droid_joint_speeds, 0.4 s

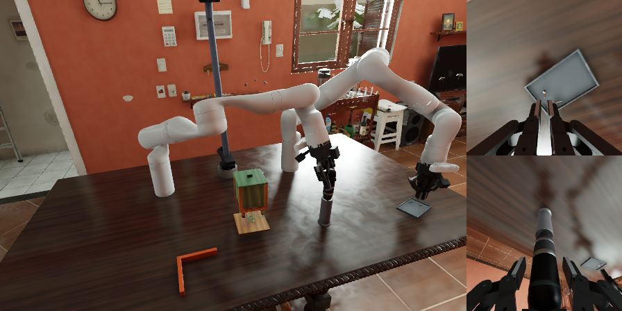R joints 32 70 -83 56 85 81 132, 495 252 189, 28 23 -93, -64 77 0, 58. L joints -26 52 21 77 -20 54 70, 525 672 53, 1 0 -100, -32 -95 0, 10. Camera 1140 -254 665, -87 22 -43, 27 96 -5

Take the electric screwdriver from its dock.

[0.00, 0.00, 0.00, 0.00, 0.00, 0.00, 0.00, 1.00, 0.00, 0.00, 0.00, 0.00, 0.00, 0.00, 0.00, 0.88]
